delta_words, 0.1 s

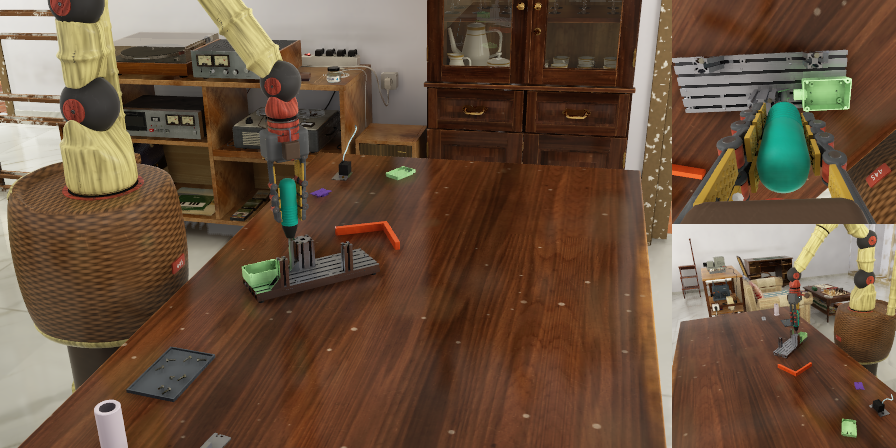R -128 641 1593, -1 100 1, -91 0 -41, 36. Base. Camera 809, -2 39 92, 100 4 0

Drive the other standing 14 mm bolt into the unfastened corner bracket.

R left 1 down 3 tipaway 0 close 36 B500500500
